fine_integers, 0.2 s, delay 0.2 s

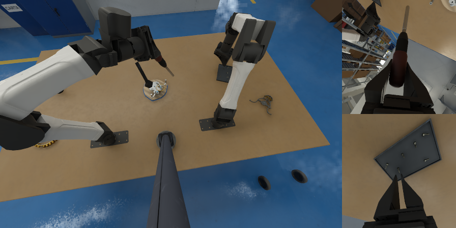R 440 -461 43, 0 0 -100, -71 70 0, 11. L 323 -9 271, 70 -58 -41, 43 81 -40, 35. Camera -103 -9 621, 38 -6 -92, -15 -99 0
44008,-46147,4330,-12056,28978,-17,1077,32293,-859,27149,2359,20556,-7277,3451

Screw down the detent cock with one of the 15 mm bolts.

44016,-46148,4343,-12058,28986,-8,1087,27769,-3271,25950,3117,20435,-8266,2451
